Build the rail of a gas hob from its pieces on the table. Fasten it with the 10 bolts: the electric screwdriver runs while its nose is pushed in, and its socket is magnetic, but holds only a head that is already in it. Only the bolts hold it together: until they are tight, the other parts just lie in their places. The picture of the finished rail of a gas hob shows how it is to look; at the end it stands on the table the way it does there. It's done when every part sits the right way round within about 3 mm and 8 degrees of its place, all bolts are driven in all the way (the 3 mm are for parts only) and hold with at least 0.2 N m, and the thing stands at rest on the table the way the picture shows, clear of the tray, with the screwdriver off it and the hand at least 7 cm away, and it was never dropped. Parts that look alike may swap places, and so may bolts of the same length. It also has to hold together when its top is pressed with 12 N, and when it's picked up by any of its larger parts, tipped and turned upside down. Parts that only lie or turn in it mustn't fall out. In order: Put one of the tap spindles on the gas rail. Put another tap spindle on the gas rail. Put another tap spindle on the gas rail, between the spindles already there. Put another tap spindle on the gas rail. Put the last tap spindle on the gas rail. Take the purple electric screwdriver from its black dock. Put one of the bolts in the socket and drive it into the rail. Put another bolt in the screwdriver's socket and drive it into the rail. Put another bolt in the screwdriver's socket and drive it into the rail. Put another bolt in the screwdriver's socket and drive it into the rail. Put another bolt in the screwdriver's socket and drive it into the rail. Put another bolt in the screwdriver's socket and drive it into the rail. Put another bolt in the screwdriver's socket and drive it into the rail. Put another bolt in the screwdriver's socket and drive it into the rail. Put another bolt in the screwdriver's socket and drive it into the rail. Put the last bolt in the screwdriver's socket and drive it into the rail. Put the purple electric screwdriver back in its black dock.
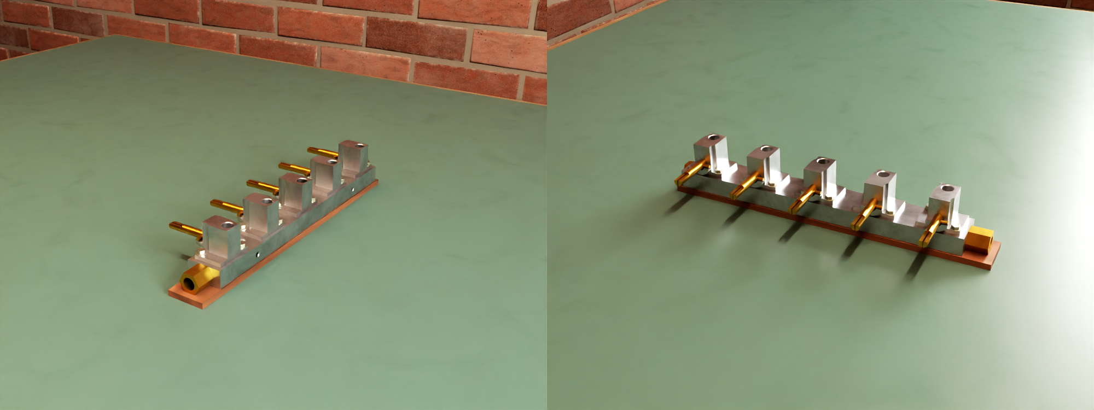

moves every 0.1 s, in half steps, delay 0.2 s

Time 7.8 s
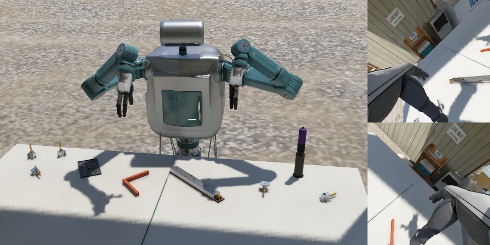C526 R440674650500600501483501401096t515488623i521606624m504606625e397673704 L549678672501600500516500599096t515512623i521394624m504394625e611673698

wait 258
R500502500 L500502500
hold
Re498494508 Le507492512
Le509486520
Le511484523
R500504500 L500504500e513484522
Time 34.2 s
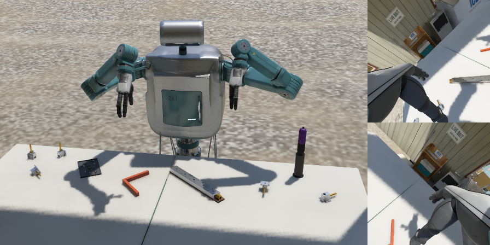C526 R440675649500600501483501401096t515488623i521606624m504606625e397673704 L549678672501600500516500599096t515512623i521394624m504394625e612672699

Re496488514 Le512480525
Re497484518 Le513478527
Re495482519 Le513474530
Re495482519 Le513472530
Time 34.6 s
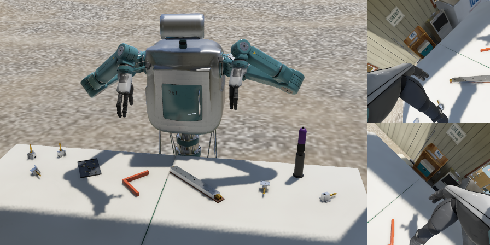C526 R440675649499600501483501401096t515488623i521606624m504606625e396670707 L549679672501600500516499599096t515512623i521394624m504394625e614669704

Re495480519 Le513470530
Re496480521 Le512470528
Re497482518 Le510470524
Re498482517 Le509472523
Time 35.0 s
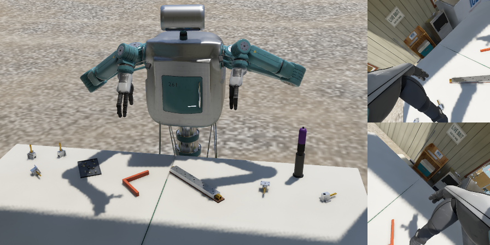C526 R440675649499600501483501401096t515488623i521606624m504606625e395664713 L549678672501600500516499599096t515512623i521394624m504394625e617661711

Re497482515 L500500500e507474519
R500498500 L500498500e506476518
Le505480513
L500498500
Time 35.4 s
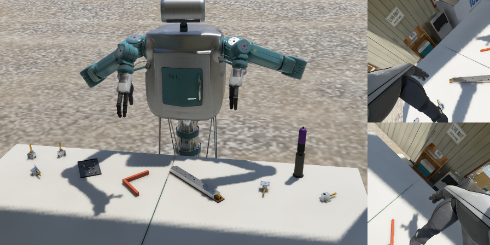C526 R440675650500600501483501401096t515488623i521606624m504606625e395661715 L549678672501600500516500599096t515512623i521394624m504394625e619656715

Re500492507 Le502488508
hold
hold
hold
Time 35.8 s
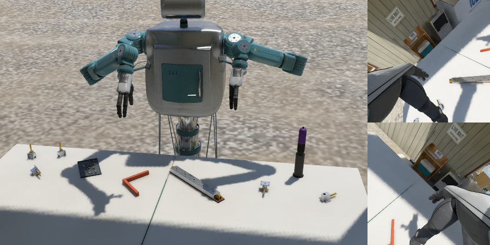C526 R440674649500600501483501401096t515488623i521606624m504606625e394658717 L549678672501600500516500599096t515512623i521394624m504394625e619652717

hold
hold
hold
hold
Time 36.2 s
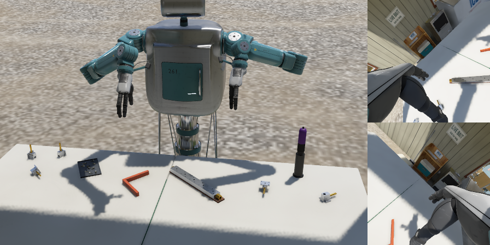C526 R440675650500600501483501401096t515488623i521606624m504606625e394659717 L549678672501600500516500599096t515512623i521394624m504394625e619653717

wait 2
Rm500499500
Ri498500500m500485500
Ri496500500m500453485
Ri495500500m501445465
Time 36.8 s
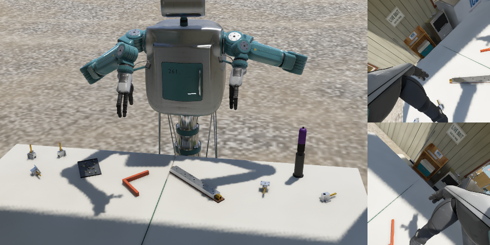C526 R440674650500600501483501401096t515488623i521606624m504606625e394659717 L549678672501600500516500599096t515512623i521394624m504394625e619653717

Rm502459453
Ri498500500m502483465
Rm501495483
hold
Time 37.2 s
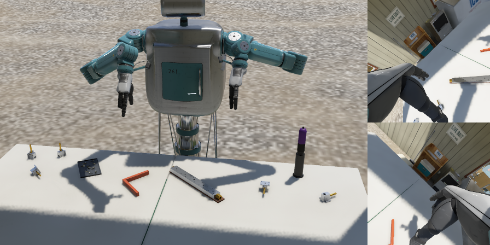C526 R440674650500600501483501401073t515488623i516605624m505548592e394659717 L549678672501600500516500599096t515512623i521394624m504394625e619653717

hold
Rm500500499
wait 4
R498500501t500501500i500499500
R488506507501500502500t500505502i500495502m500500499
R473516513500502504500t500515503i500486503m500500497
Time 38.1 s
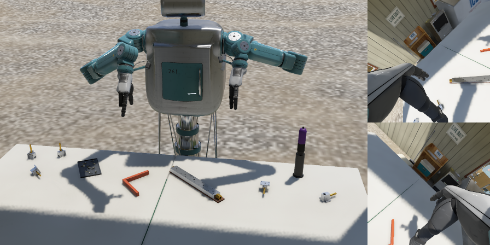C526 R440674650500600501483501401072t515488623i516605624m506544574e394659717 L549678672501600500516500599096t515512623i521394624m504394625e619653717

R452528526502504508500t500503501i500498501m500500501
R435538536504506511500t500502500i500498500m500500501
R426544539504506514500t500499500i500499500m500500501
R424546540504506514500t500509502i500490502m500500498
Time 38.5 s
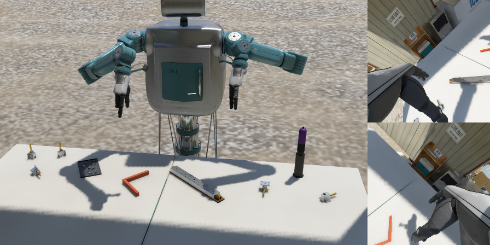C526 R434678653496600502482501402057t515497625i516596626m506544573e390660721 L549678672500600500516500599096t515512623i521394624m504394625e619653717

R422544541505506513500t500521502i500480502m500500497
R420544542505508513500t500523501i500478501m500500497
R419546540505508516500t501525499i501476499m500500497
R419550540505506516500i501485498m500500497
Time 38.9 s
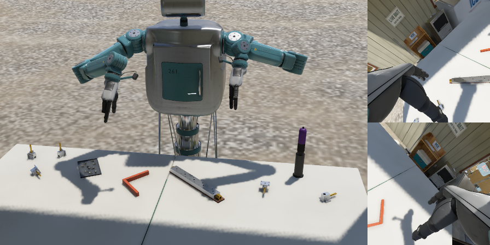C526 R418687662487599505477502403047t515504627i516588628m506544572e380663733 L549678672500600500516500599096t515512623i521394624m504394625e619653717

R420548542505506513500t499489498i499513498m500499503e462490566
R418548546505506513500t499503498i499502499
R415548545504506514500t499499499i499502499m500500504
R414550543504508514500t500502499i500497499m500501502
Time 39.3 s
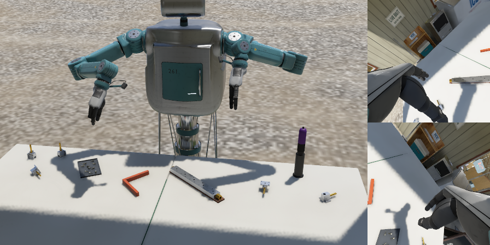C526 R400698671476597509472502404017t516524626i516569627m506543570e372663747 L549678672500600500516500599096t515512623i521394624m504394625e620653717

R418550541505508513500t500492499i500506499
R421550539505506513500t500499500i499500500
R421548539505506513500t500498500i500502500
R419546540505506513500t500503500i500497500
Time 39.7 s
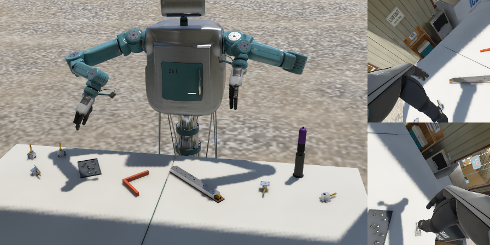C526 R381708681467594514467503406023t515521625i515574625m506543574e366661761 L549678672500600500516500599096t515512623i521394624m504394625e620652717

R419546540504506514500
R422548541504506514500t500503500i500497500
R421548539505508513500t500504499i500496499
R418546539505508513500t501511498i501490498m500500497
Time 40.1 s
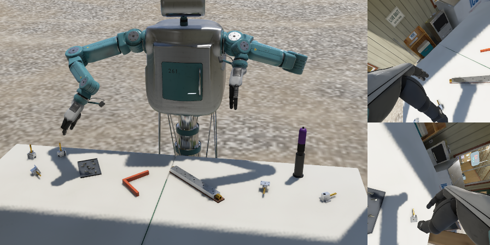C526 R363718689459589519463502407023t515521624i515573625m506544574e364658770 L549678672500600500516500599096t515512623i521394624m504394625e620652717

R418546541505506513500t501517496i502484496
R418546541505506513500t501518495i502483495m500500497
R420546542506508515500t499493502i499507502m500500502
R421548544506508515500
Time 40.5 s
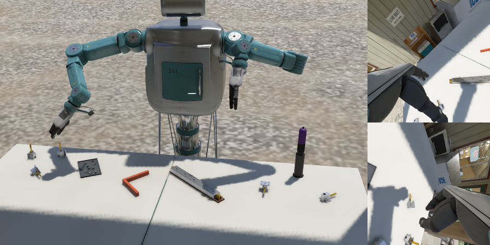C526 R346729698452584525457502410007t516531623i516563623m506544572e364656775 L549678672500600500516500599096t515512623i521394624m504394625e619652717

R420550542505506513500
R418552539505506513500t500494501m500500501
R420550538505506513500e506524487
R426546536504506511500
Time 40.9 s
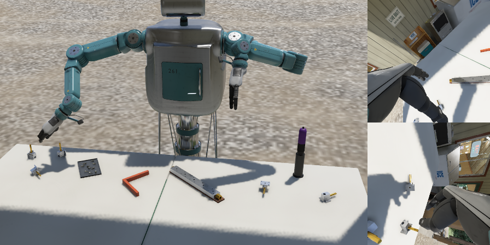C526 R325740709444577532452502412016t515525624i516570625m506544574e364660775 L549678672500600500516500599096t515512623i521394624m504394625e619652717

R446532527503504510500
R467520519501504506500
R484508509
R495502503
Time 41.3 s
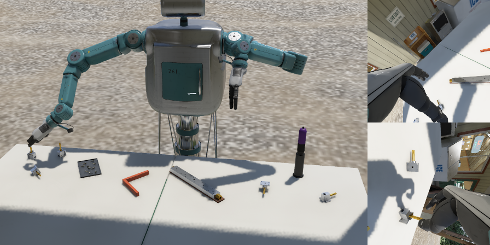C526 R312748716440571537449501414018t515524625i515570625m506543574e366664773 L549678672501600500516500599096t515512623i521394624m504394625e619653717

hold
hold
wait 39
R502508499501498502500
R508522498
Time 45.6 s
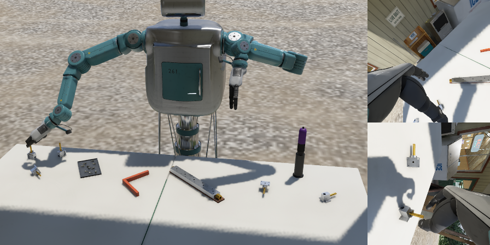C526 R310749717440571537448500415018t515524625i515570625m506543574e366665773 L549678672501600500516500599096t515512623i521394624m504394625e619653717

R511538496502496499500
R512550493502494499500
R505554497
R493544504500498500500
